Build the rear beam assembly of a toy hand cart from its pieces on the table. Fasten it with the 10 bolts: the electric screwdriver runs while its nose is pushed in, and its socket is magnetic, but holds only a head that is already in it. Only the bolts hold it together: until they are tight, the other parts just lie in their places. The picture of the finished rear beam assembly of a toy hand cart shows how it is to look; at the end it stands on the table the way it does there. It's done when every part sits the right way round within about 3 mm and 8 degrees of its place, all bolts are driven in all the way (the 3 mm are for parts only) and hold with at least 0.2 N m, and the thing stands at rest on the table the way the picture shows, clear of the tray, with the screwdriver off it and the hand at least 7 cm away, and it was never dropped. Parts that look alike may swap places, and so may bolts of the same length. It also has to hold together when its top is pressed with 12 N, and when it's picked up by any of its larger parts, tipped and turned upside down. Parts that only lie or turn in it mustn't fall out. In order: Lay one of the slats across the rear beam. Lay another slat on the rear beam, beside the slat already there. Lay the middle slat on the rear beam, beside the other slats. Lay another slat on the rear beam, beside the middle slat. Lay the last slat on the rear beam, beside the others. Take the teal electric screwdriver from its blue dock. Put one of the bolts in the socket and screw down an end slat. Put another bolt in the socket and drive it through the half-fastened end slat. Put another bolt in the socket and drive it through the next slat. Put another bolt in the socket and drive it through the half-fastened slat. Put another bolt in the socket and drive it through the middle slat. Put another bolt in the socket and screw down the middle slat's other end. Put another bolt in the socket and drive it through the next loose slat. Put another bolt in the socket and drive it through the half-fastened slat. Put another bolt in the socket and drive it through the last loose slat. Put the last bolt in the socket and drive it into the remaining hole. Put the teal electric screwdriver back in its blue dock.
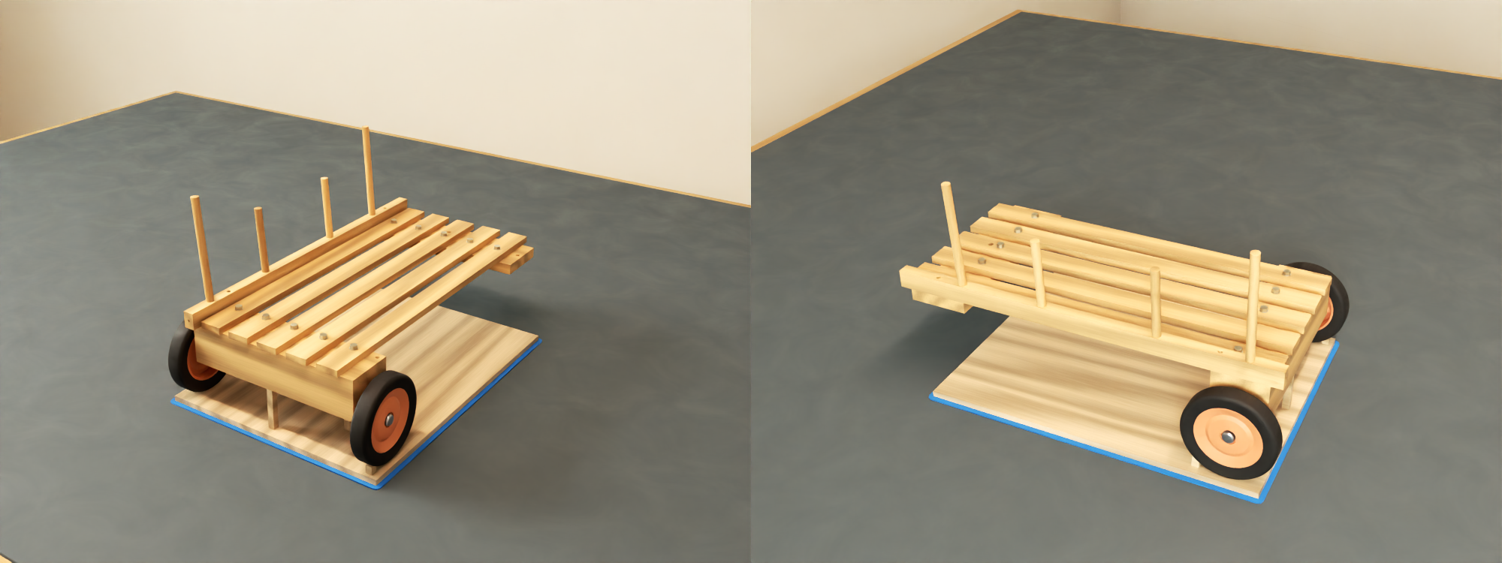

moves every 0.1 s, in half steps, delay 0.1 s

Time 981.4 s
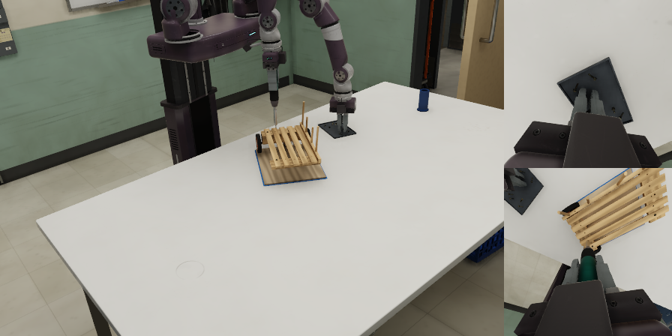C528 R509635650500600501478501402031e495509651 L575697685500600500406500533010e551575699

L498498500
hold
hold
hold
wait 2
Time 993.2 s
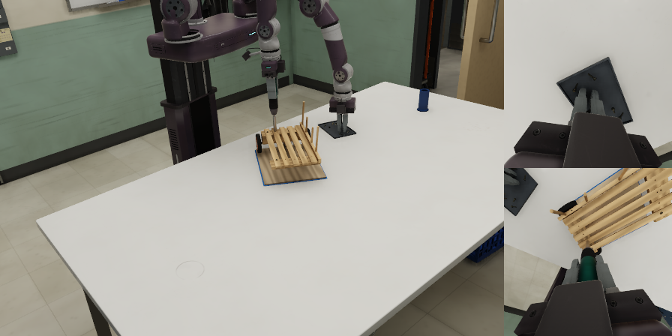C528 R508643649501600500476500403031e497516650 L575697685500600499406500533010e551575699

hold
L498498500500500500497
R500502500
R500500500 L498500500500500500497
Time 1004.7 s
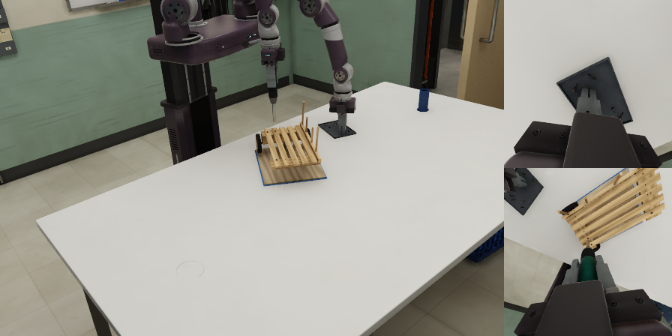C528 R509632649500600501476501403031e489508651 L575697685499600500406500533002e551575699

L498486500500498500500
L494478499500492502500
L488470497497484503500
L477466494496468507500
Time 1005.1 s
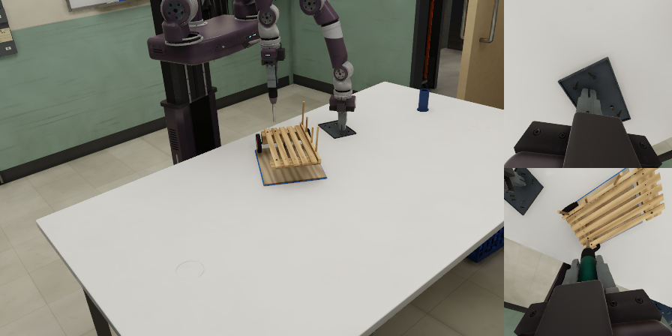C528 R509632649500600501476501403031e489508651 L575694685499600499405499531002e551573699

L466464494495452513500
L459466492494440517500
L455468489495432519500
L452468486496430524500
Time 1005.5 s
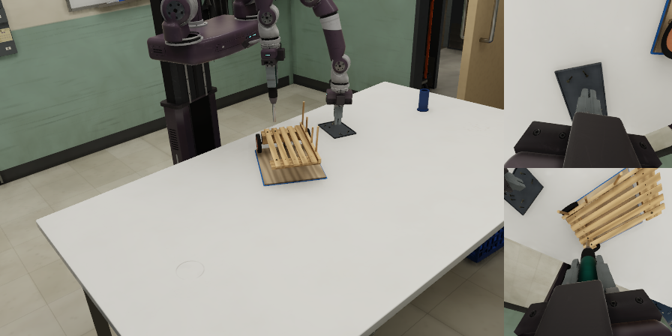C528 R509632649500600501476501403031e489508651 L569687684493600494400493499002e550565700

L454468487496428524500
L453470489498432524500
R498496501500500498500 L455472489502434527500
R497494503503498495500 L455472489503434530500
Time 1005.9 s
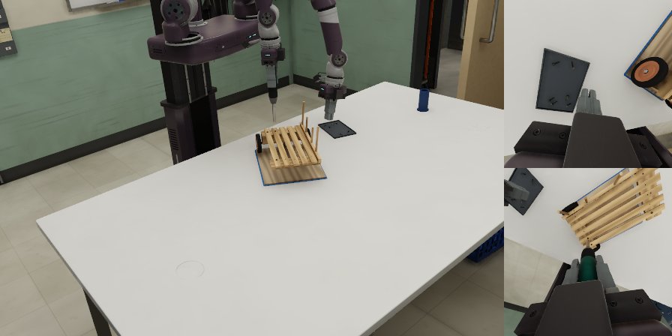C528 R509632649500600501476501403031e489508651 L560681681482597486416477451002e549559701

R495490503506498491500 L455470489505432530500
R493486502512494484500 L455470489507432530500
R492484506516492477500 L455470491509434531500
R491484510520490470500e388520494 L455468491511438531500
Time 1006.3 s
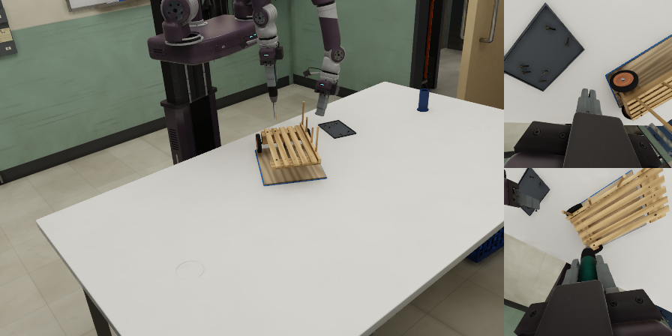C528 R508631650507600506479507403031e483507650 L551675679471593478455466417002e549555702

R489480512522488466500e392526495 L455468491511440533500
R491478512525488465500e420518491 L455468489514440536500
R493478513523488464500e461506482 L458466488515438539500e511484498
R497480512519490463500e485502476 L458468488519438542500
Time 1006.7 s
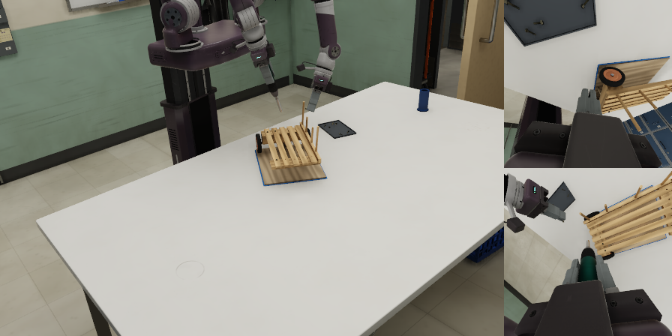C528 R507628652528593523490527404030e461512649 L542669677462587470504469405002e549552703

R498484510517492465500e493508476 L456472487519442542500
R499492512515494473500 L459474490516450537500
R501500513510494482500e510518482 L467476492514460528500
R505508514505496489500 L476482496509472521500
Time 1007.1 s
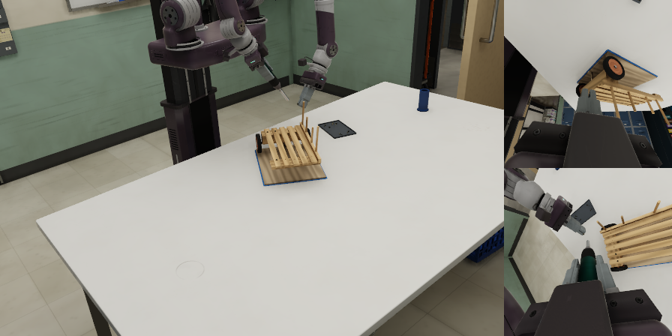C528 R507625655548580537504540408031e459514644 L534663675452579463549489413002e551549702

R507512512e523516491 L486490497507484514500
R506510510 L494496501502492507500
R502506507
hold
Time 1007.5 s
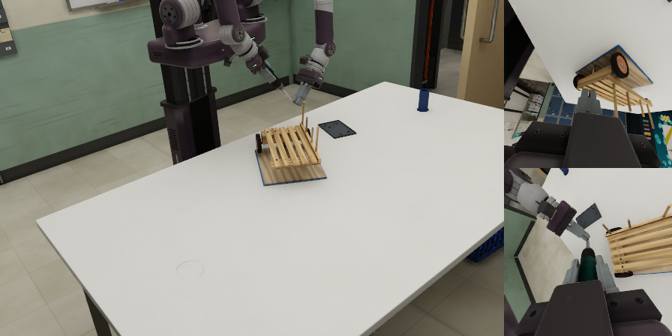C528 R509627657551577539508542409031e463516642 L530661674449576460562500421002e551548702

hold
hold
hold
hold
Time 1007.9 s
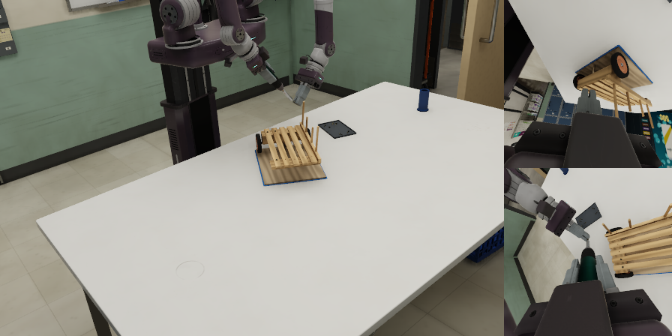C528 R509628657551577539508542409031e463517643 L530661674449576460562500421002e551548702

hold
hold
hold
hold
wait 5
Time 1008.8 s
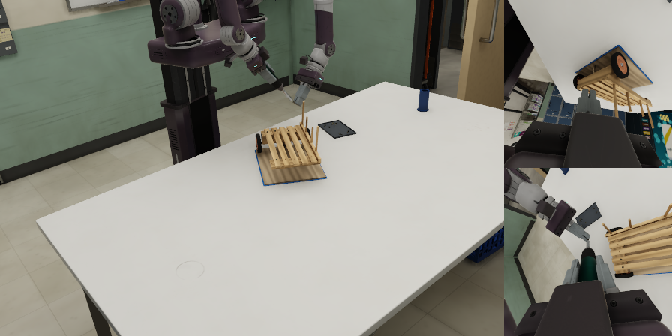C528 R509628657551577539507542409031e463517643 L530661674449576460562500421002e551548702

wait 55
L494498499502502500500
L490496498502504500500
L490494498502504500500
L494492499502504500500
L494490499
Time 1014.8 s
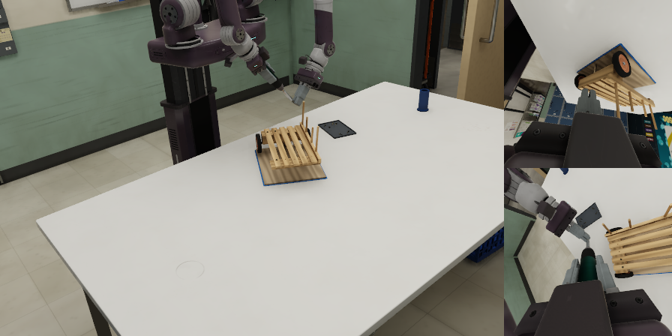C528 R509628657551577539507542409031e463517643 L529660673448576462560501420002e551548701

L494492499
L494494499
L494496499
L496496499
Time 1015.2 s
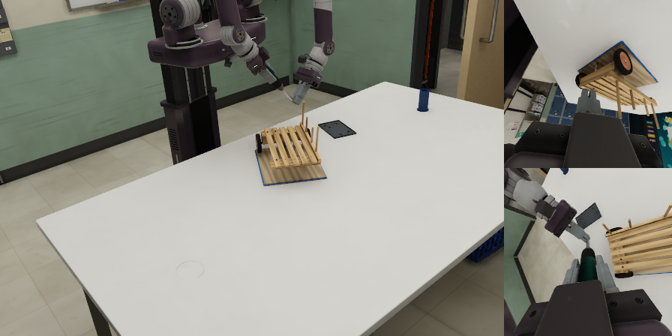C528 R509628657551577539507542409031e463517643 L528659673447576463559502420002e550547700

hold
L498496500
hold
R498496501502500499500 L496496501
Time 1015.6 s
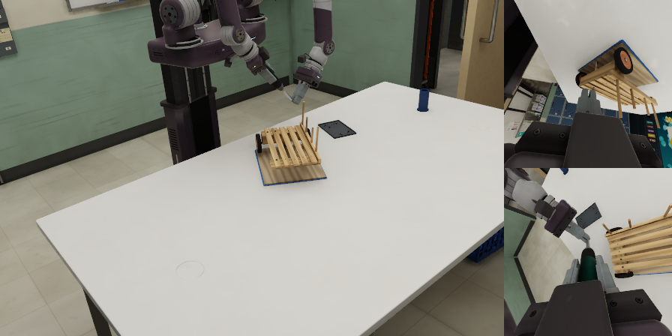C528 R509628657551577539507542409031e463517643 L528659673447576463559502420002e550546700

L496496501
L498496500
R498498501500500500500
hold
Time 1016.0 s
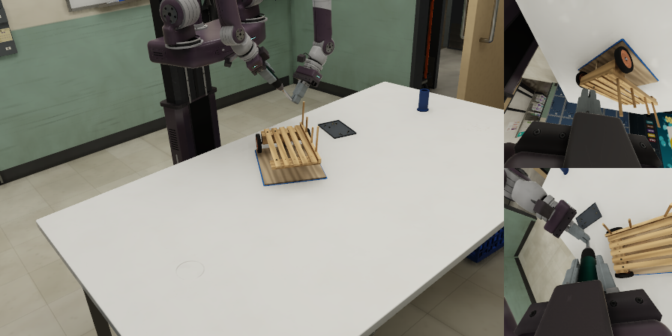C528 R509628657551576540507542410031e463517642 L528658673447576463559502420002e549546700

L498500501
R498498501
hold
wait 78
L498500500500500500515
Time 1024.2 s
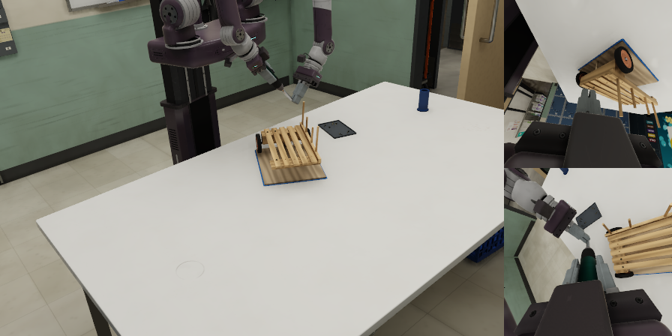C528 R509628657551577540507542410031e463517642 L528658673447576463559502420002e549546700

L498500500500500500508
hold
hold
hold
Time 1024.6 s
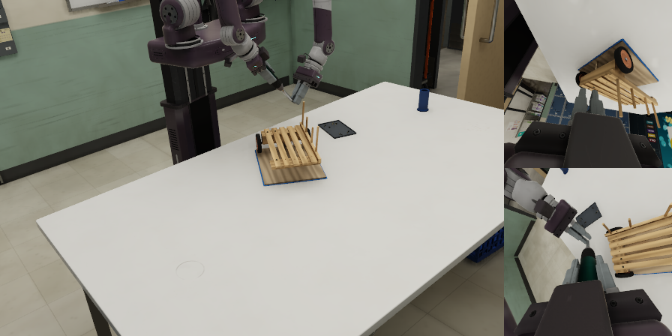C528 R509628657551577540507542410031e463517642 L528658672447576463559502420010e549546700

hold
R498496500
R496494499
R493490496e501492494
R490486489498500500500
R491484477497500503500e506480485 L501500504504498501500
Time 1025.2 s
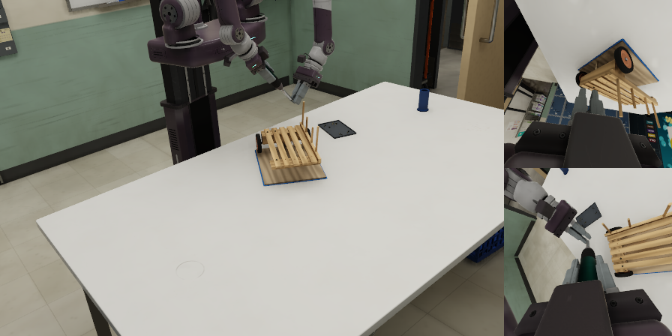C528 R508627656551577540507542410031e463516642 L528658672447576463559502420010e549546699

R492486463494500507500 L508504508511494498500
R498492446491500512500 L519512515521486497500
R502502431486500517500 L531524526534478494500
R508504414483500521500 L542528533545470490500
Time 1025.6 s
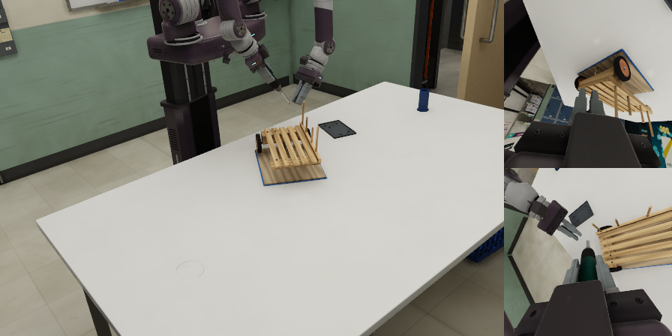C528 R507625647545582536505538407031e464512638 L531660675450581468565510425010e551546699

R511508402480500524500 L548532538552466488500
R512512398480502524500 L554538542555462484500
R513512400480502524500 L557544544558458481500
R512508406480500522500 L557544546557456477500
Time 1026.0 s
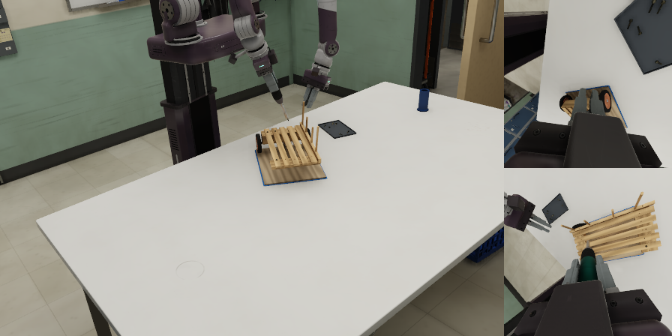C528 R509628627529593524499525403031e471510630 L542668683463592489583528451010e553546696

R511506412480500522500 L555544546554456474500
R510506414481500520500 L553546544548458470500
R513508411481500520500e528524476 L555548544547458468500
R515510413481500520500 L554548540543458465500
